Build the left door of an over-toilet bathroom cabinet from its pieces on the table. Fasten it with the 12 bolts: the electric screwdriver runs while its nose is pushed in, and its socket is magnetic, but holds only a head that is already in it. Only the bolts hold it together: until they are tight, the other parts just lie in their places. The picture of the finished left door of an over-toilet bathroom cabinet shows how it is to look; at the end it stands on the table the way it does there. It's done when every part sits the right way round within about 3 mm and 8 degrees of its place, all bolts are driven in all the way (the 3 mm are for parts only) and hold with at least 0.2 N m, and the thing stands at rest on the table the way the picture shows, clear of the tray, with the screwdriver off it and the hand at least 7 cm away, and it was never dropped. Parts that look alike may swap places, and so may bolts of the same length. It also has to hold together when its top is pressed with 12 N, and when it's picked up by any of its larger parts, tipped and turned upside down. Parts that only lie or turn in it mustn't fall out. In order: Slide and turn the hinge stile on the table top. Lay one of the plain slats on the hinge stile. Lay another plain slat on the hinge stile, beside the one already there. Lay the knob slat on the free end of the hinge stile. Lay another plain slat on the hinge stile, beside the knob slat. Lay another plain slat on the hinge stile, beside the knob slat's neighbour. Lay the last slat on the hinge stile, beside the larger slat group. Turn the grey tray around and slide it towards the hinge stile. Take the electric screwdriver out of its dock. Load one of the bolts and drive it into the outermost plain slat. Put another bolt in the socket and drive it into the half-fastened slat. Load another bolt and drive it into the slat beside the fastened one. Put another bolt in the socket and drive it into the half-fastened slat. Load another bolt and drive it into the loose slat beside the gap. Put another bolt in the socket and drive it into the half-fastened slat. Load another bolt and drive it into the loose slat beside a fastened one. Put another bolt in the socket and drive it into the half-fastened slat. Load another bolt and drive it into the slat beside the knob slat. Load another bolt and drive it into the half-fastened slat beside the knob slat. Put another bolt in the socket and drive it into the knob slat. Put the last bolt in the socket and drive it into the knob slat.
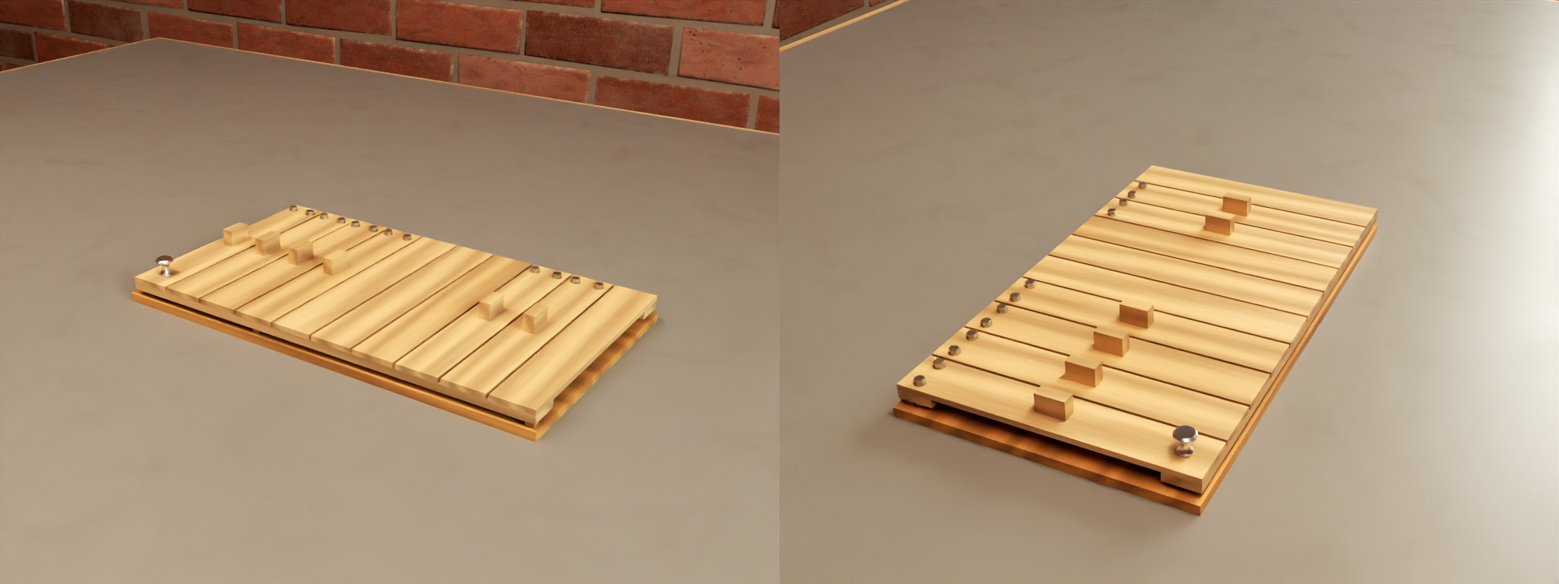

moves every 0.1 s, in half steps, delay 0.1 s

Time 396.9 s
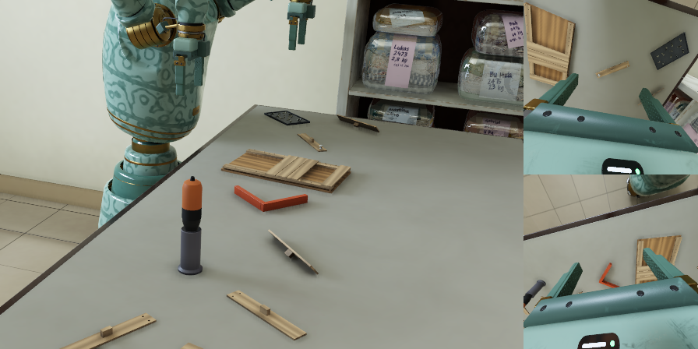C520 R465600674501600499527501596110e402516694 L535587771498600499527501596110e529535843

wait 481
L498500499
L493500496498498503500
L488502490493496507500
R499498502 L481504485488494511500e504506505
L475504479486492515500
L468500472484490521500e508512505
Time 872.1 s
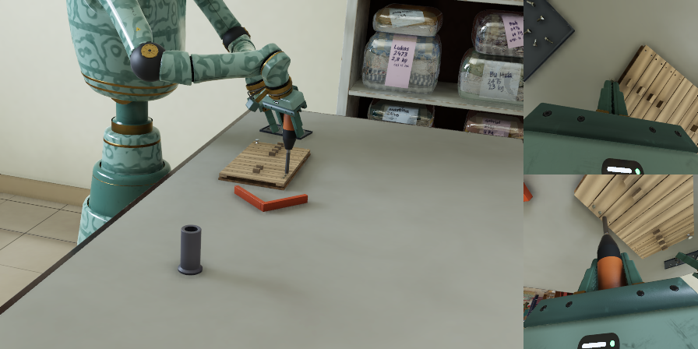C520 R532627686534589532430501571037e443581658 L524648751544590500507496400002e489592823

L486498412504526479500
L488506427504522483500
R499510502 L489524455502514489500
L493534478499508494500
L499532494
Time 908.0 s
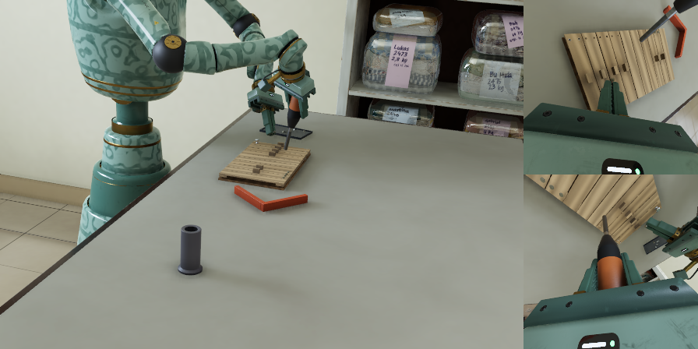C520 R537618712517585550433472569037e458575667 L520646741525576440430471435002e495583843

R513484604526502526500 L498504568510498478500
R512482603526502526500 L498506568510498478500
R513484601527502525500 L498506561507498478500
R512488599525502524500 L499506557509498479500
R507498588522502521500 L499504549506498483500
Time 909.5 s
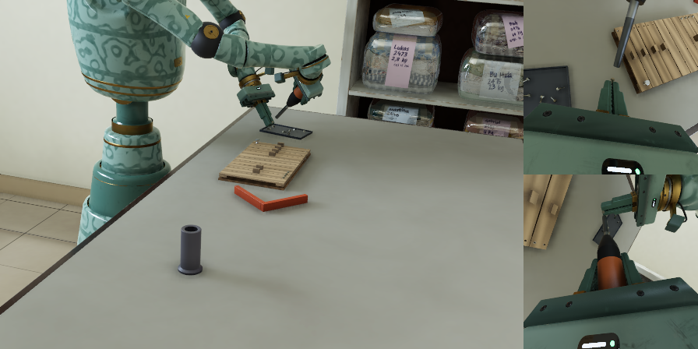C520 R539618752493565576450432554037e473572696 L520647767548572450427500431002e483582863

hold
hold
R498498499
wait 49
L500498500500500500509
L501492498505500503500
L505488496509500508500
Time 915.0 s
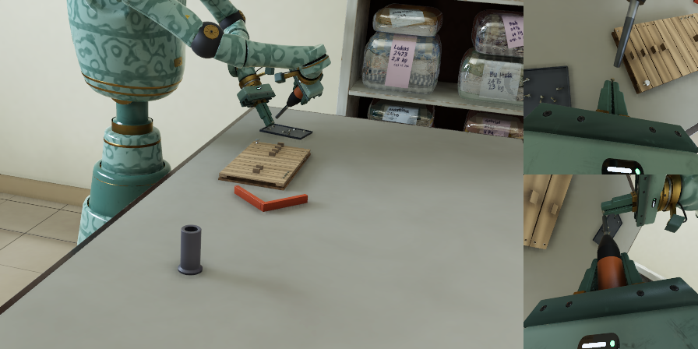C520 R539619752493565576450432554037e473572696 L521647767548573450427501431002e484582862

L507484493512498510500
L507484493512500510500
L504486493509500508500
L504486493506500506500
L505486492
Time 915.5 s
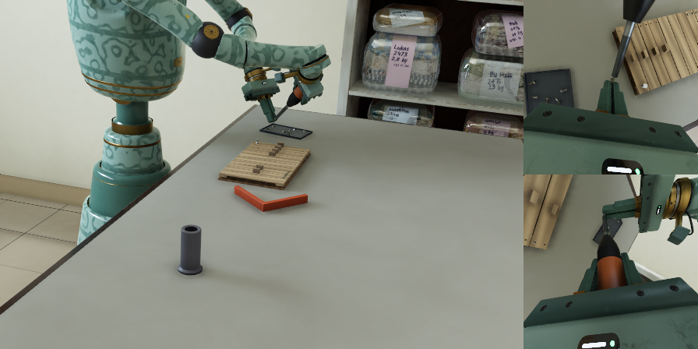C520 R539619752493565576450432554037e473572696 L522643765542580457428501431002e490579859

L505486492
L508486491
L509486489497500498500
L508488491487500487500
L507490493478500479509
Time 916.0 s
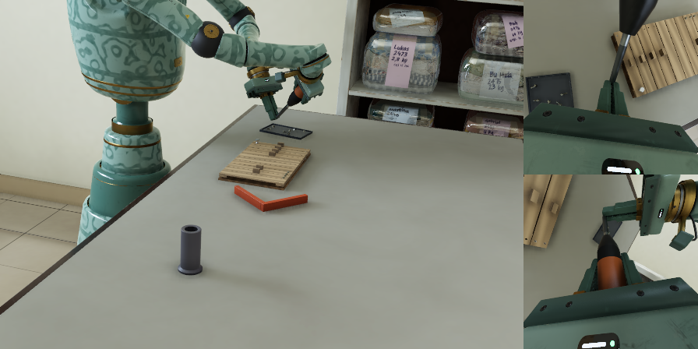C520 R540618751493565576450432554037e474572695 L524641763542580457428501431003e491579857

L505492496482500484500
hold
L503492495
hold
L502492494
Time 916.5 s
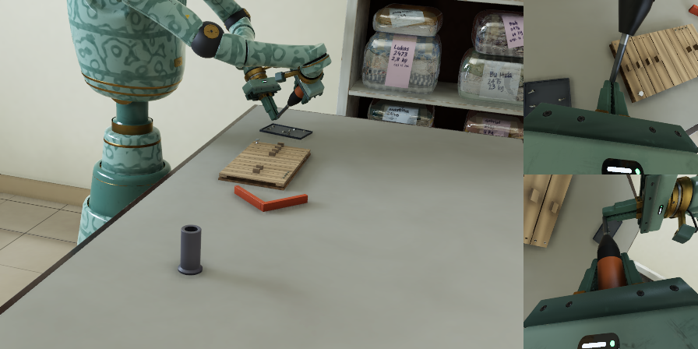C520 R540618751493565576450432554037e474571695 L524641763548573450428500431003e487581860

L500494493
L501498496
L498502499
R500496500 L500498500500500500500
L501494498
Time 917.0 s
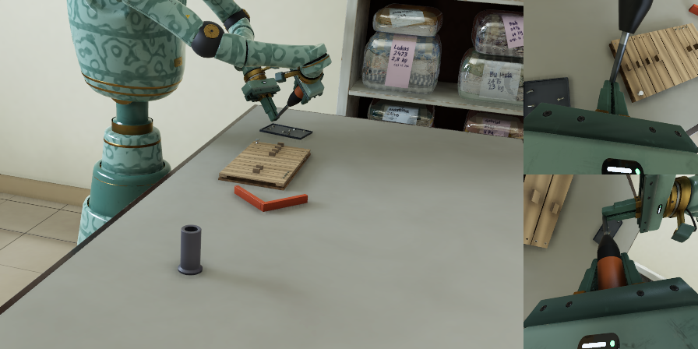C520 R540618751493565575450432554037e474571695 L524641763548573450428500431003e487581860

hold
L500498500500500500500
hold
L498496499
R497500501 L498496499
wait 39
L501498498498500499515
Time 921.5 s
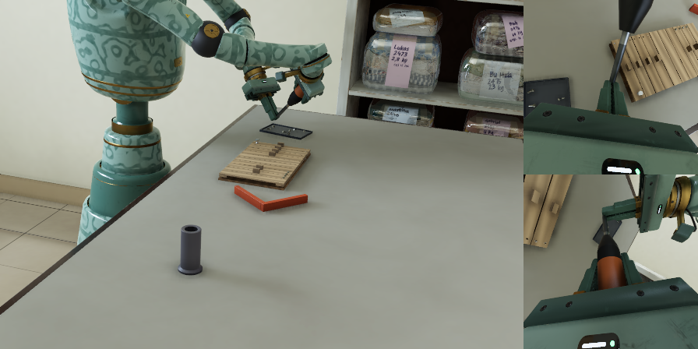C520 R540617751493565576450432554037e474571695 L524641763547573451428500431003e488581860

R501496498 L501498498498500499507
R503490495 L497500501500500500497
R504488493 L495496504500500500497
R504488493 L492490509
R508482491 L488484511502500501500
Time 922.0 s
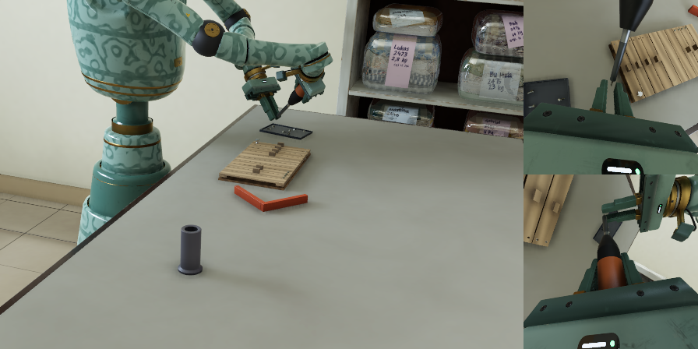C520 R540617750493565575450432554037e474571695 L524641763547573450428500431008e487581860

R514476483498498499500 L486480517503500502500
R513480473493498493500 L495486526508500505500
R508490462485500486500 L507494533514502512500
R501496451480500480500 L514504540520502518500
R496500445478498476500 L518512545523502520500
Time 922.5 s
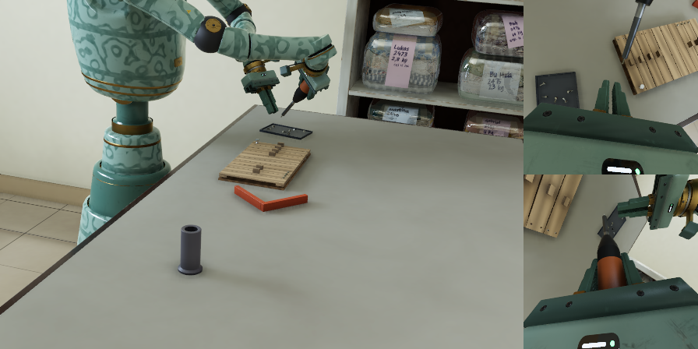C520 R543613744496570571446438557037e475568692 L523637768544577454427501431008e489576864

R494506443476498475500 L521516552525502524500
R494506446474498474500 L522520555527502525500
R494506446474498474500 L522524555525504524500
R496502445474498474500 L520528554526504522500
R497502443475500476500 L518530553526502522500
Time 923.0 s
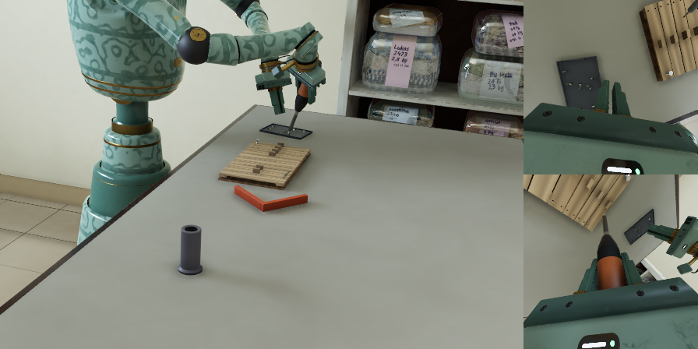C520 R542615728516585551433471568037e465574675 L529644784524594475425501434008e497567863

R496500445475500476500 L518534550525502524500
R496506452478498479500 L517534547525502521500
R497510460482498481500 L516532541520502518500
R498522475489500488500 L511528534516502513500
R497530491 L511522524512502508500
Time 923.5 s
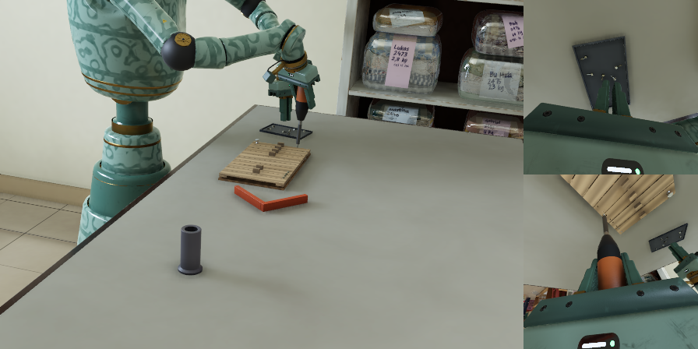C520 R541617715533588533429500571037e458576667 L533653796505600495423501436008e501567857

R497522498 L507512514507500504500
hold
R498498499
hold
hold
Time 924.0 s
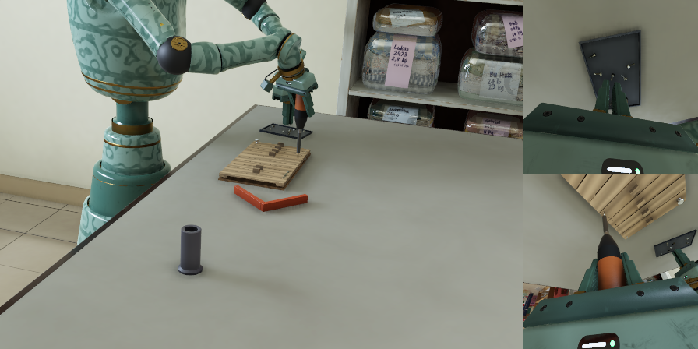C520 R541621715534588533430501571037e457578668 L535655799502600499423501436008e501567855

R500496500498500499500
hold
hold
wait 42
R497498501
R499502502 L500504500500502500500
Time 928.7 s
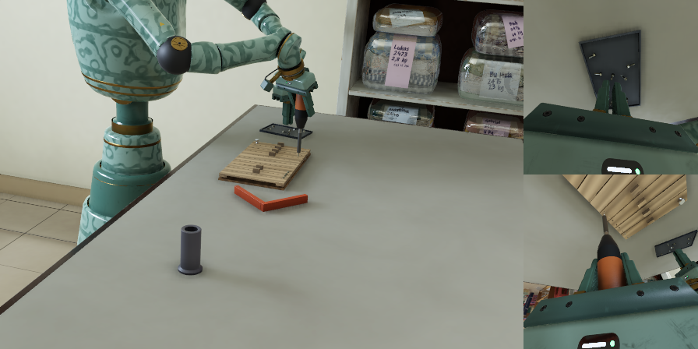C520 R541621715534588532430501571037e457577668 L535655799502600499423501436008e501567855

R499504502 L499510502
R499504502 L497512501500504500500
R498504503 L497510501
R498504503 L497508501500502500500
R498502503 L499508502
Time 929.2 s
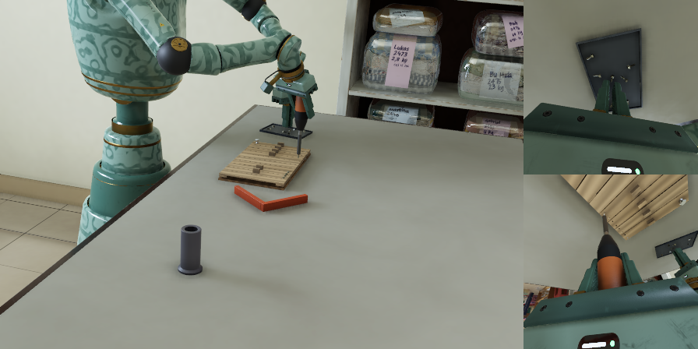C520 R541623715534588532430501571037e457578668 L534658799502600499422501438008e501569855

R499500502 L500508500500502500500
L500508500
L500506500
L500504500
L500504500
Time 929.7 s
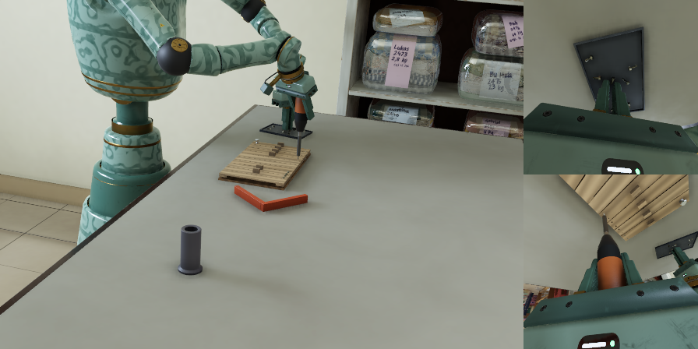C520 R541624715534588532430501571037e457578669 L535660799502600499421501439008e501570854

L497506501
L497506501
L500498500
hold
hold
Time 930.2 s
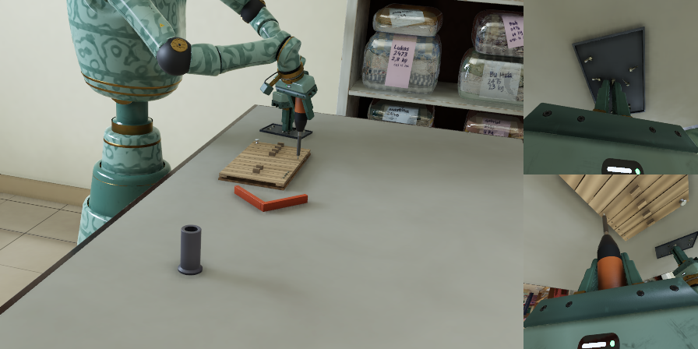C520 R541624715534588532430501571037e457578669 L535661799502600499421501439008e501570853

L497500501
hold
hold
L500498500500500500497
hold
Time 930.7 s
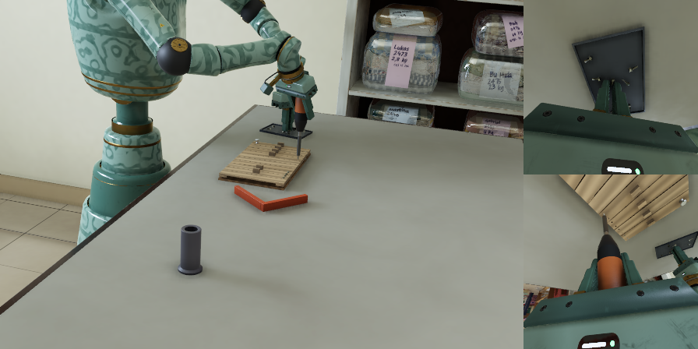C520 R541623715534588532430501571037e457578669 L535661799502600499421501439001e501570853

L498498499
hold
hold
L499500502500500500496
hold
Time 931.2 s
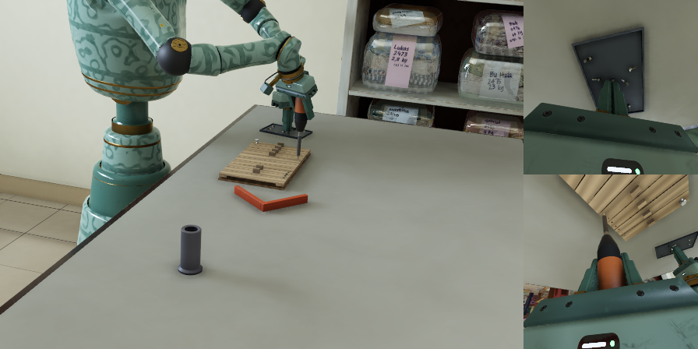C520 R541623715534588532430501571037e457578669 L535661799502600499421501439002e501570853

hold
L498498499500500500509
hold
hold
hold
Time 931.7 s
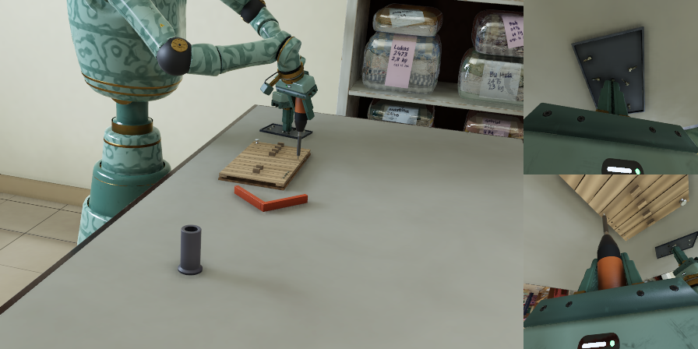C520 R541623715534588532430501571037e457578669 L534661799502600499421501439002e501570853

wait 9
R498500499
R498504499
R498508499
R497510501
R497510501
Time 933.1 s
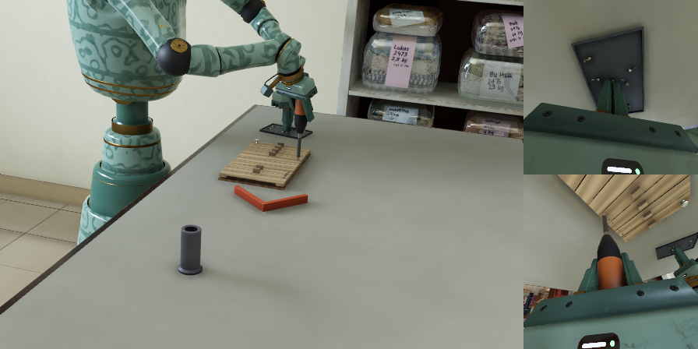C520 R541625715534588532430501571037e457579669 L534661799502600499421501439002e501570853

hold
hold
hold
hold
R498502499 L500498500500500500490
R498504499 L500484500
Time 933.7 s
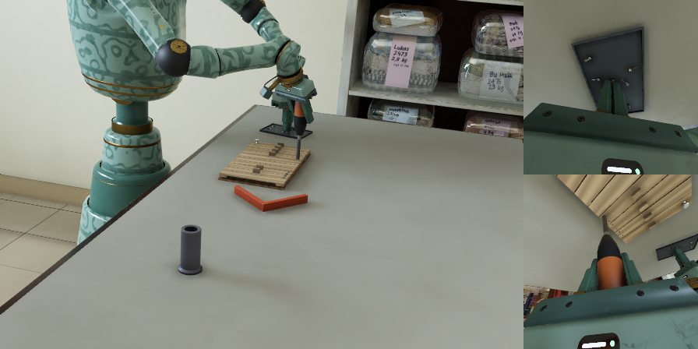C520 R541626715534588532430502571037e456579669 L534661799502600499421501439002e501570853

R500508500 L498468499
R500508500 L497454491498500499500
L498448475495500497500
R498508499 L502458446487500491500
L501476417481500485500
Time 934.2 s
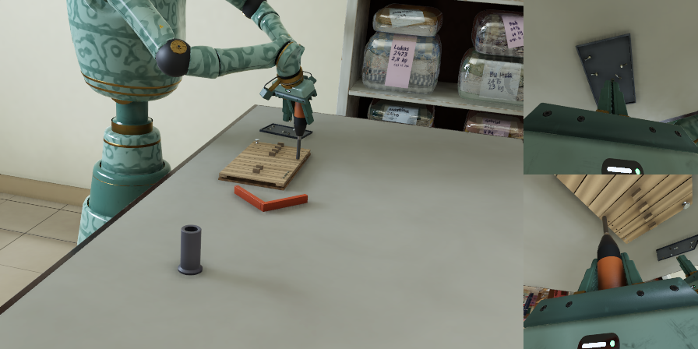C520 R541627715534588532430502571037e456580669 L534650793505600494421501439002e502566856

R498508499 L501490400478500483500
R500508500 L500496397476500482500
L502498398474500481500
R500508500 L505496401475500479500
R498510499 L503494400475500479500
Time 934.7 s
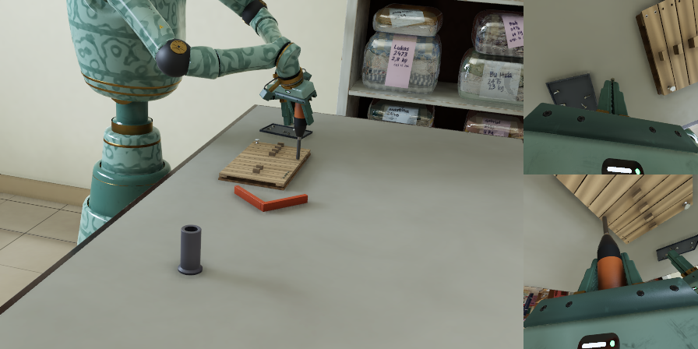C520 R541627715534588532430501571037e456580669 L535648766521594474421501438002e502573846

L503492400474500481500
L502496401476500482500
L502498406478500483500
L498512430483500486500
L498526458489500491500
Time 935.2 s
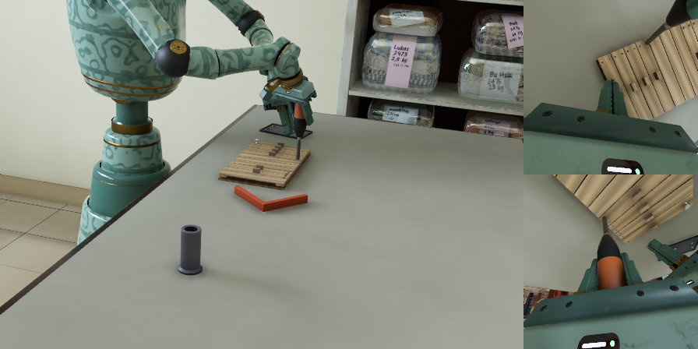C520 R541627715534588532430501571037e456580669 L535648741534583456421500438002e499581833

R499508502 L500530481494500494500
L502526494
R500510500 L501520498
L503514499
L502508497
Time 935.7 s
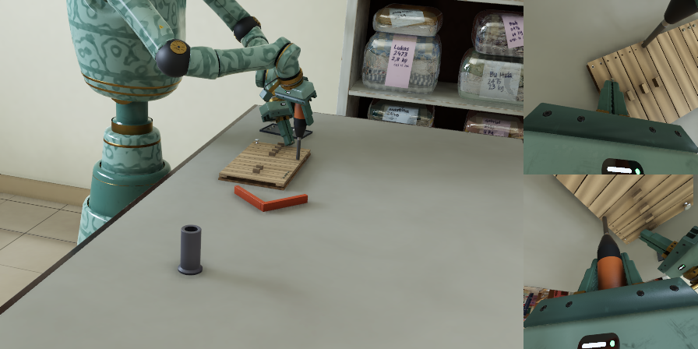C520 R541628715534588532430501571037e456580670 L535654738536581454421500438002e497584830

L501504498
hold
hold
hold
L502502501
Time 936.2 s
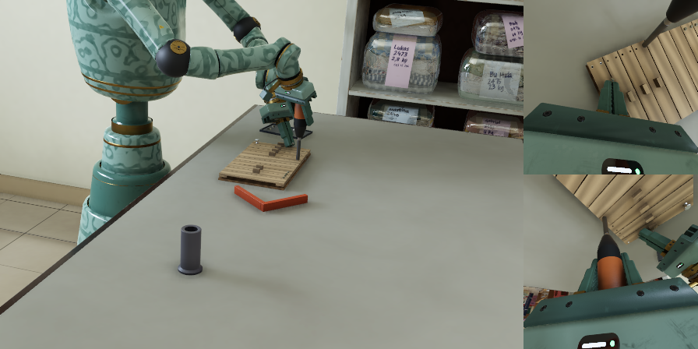C520 R541628715534588532430501571037e456580670 L535654738536581454421500438002e497584830

L502504501
hold
R498510499
hold
hold
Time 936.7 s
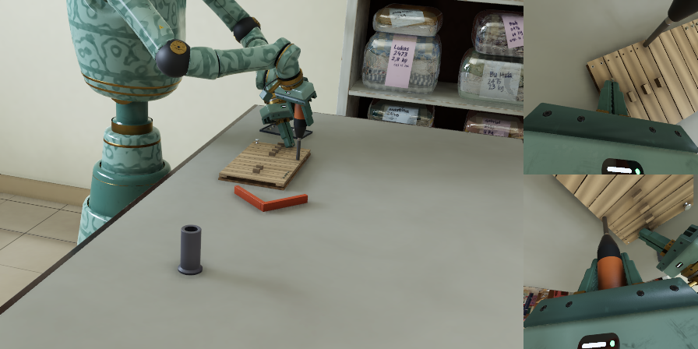C520 R541628715534588532430502571037e456580670 L535655738536581454421500438002e497584830

hold
L501502498
R500510500 L499504497
L498506499
hold
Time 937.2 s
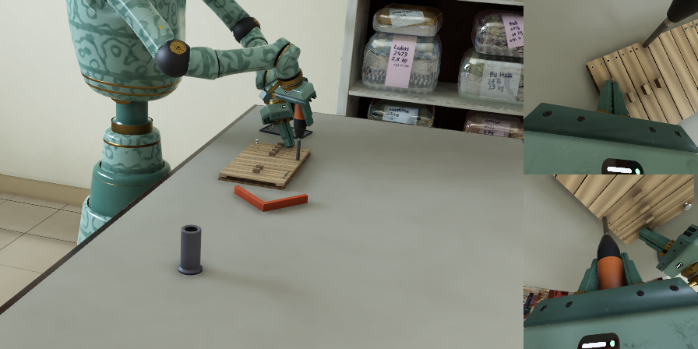C520 R541628715534588532430502571037e456580670 L535655738537581454421501438002e497584829

R500510500
hold
hold
R498510499
hold
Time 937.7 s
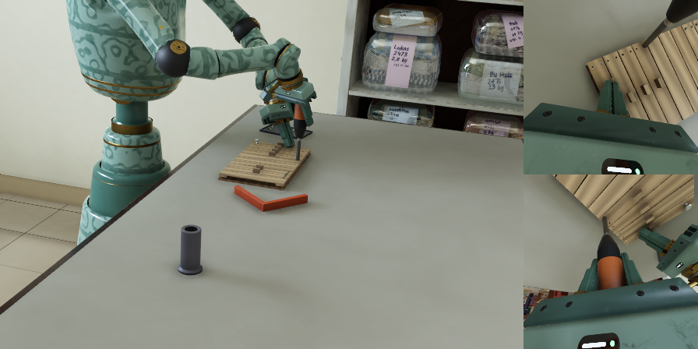C520 R541628715534588532430502571037e456580670 L535655738537581454421501438002e497584829

hold
R500510500
hold
hold
hold
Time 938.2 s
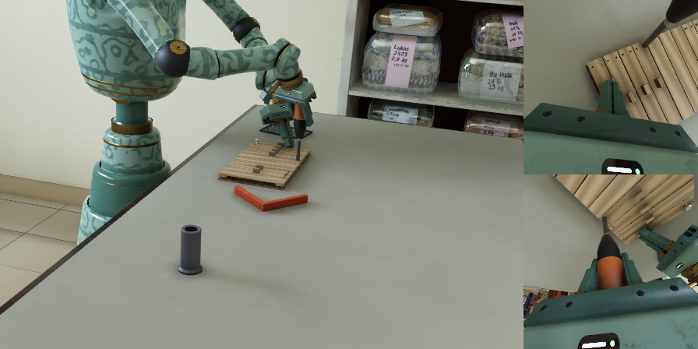C520 R541628715534588532429502570037e456580670 L535655738537581454421501438002e497584829

hold
hold
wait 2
R497502501
R497496501
R500492500
